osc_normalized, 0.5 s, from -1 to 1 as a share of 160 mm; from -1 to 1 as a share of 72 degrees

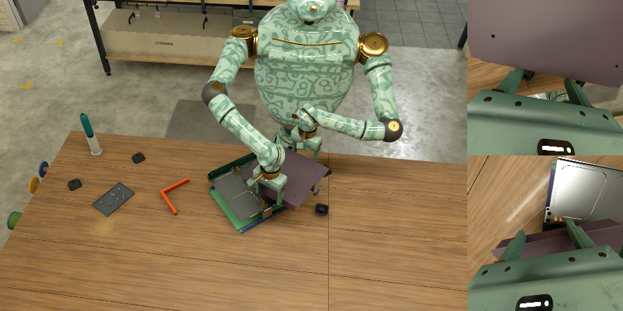R 547 -83 150, 3 0 -100, -47 -88 -1, 80. L 327 36 146, -1 2 -100, -47 -88 -2, 80. Base. Camera 1498 -23 1385, -67 -13 -73, -16 99 -3

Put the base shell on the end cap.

[0.000, 0.000, 0.000, 0.000, 0.000, 0.000, -0.45, -0.003, 0.000, 0.001, 0.000, 0.000, 0.000, -0.45, 0.009, -0.065, 0.000]
